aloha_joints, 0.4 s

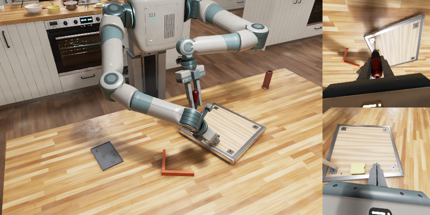R joints 67 22 -80 67 -74 62 -67, 683 7 51, -11 64 -76, 99 17 0, 2. L joints 85 11 -91 113 -115 98 -69, 552 -31 177, 35 6 -94, -18 98 0, 32. Torso joints 708. Camera 1320 -554 820, -74 34 -58, 42 91 0
[1.480, 0.194, -1.589, 1.972, -2.011, 1.704, -1.208, 0.25, 1.164, 0.377, -1.391, 1.162, -1.284, 1.090, -1.172, 0.01, 0.708]

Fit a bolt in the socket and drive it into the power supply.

[1.482, 0.195, -1.590, 1.975, -2.014, 1.705, -1.206, 0.17, 1.157, 0.372, -1.392, 1.153, -1.285, 1.086, -1.179, 0.00, 0.707]
